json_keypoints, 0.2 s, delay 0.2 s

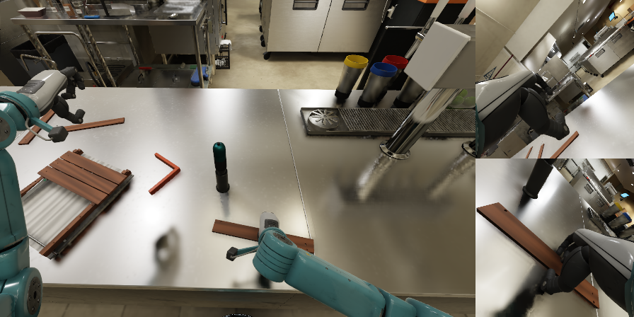R 375 -78 -5, 1 0 -100, 98 -21 1, 21, tips 16 21 106, 17 71 107, 6 44 74. L 589 378 317, 64 0 -77, -76 0 -64, 30, tips 16 -16 107, 16 -78 107, 6 -44 74. Base. Head 0 48. Camera 150 0 591, 67 0 -74, 0 -100 0
{"right": {"points": [374.2, -77.4, 115.3, 355.0, -73.5, -4.8, 395.5, -82.1, -4.5], "thumb": [16.2, 20.9, 106.1], "index": [16.8, 70.9, 107.0], "middle": [6.0, 43.6, 73.8]}, "left": {"points": [511.5, 378.7, 408.9, 569.6, 378.6, 301.0, 607.9, 378.4, 333.2], "thumb": [16.0, -15.6, 107.0], "index": [16.3, -77.8, 107.3], "middle": [6.0, -43.5, 73.8]}, "base": [0.0, 0.0, 0.000], "head": [-0.001, 0.839]}

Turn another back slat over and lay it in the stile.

{"right": {"points": [373.9, -78.0, 112.9, 362.1, -75.9, -7.1, 386.8, -81.2, -7.0], "thumb": [17.3, 32.0, 103.7], "index": [18.2, 60.4, 103.6], "middle": [6.0, 43.7, 68.5]}, "left": {"points": [511.5, 378.8, 408.6, 569.5, 378.7, 300.6, 608.0, 378.6, 333.0], "thumb": [16.1, -15.6, 107.0], "index": [16.3, -77.9, 107.3], "middle": [6.0, -43.6, 73.1]}, "base": [-0.1, 0.0, 0.000]}
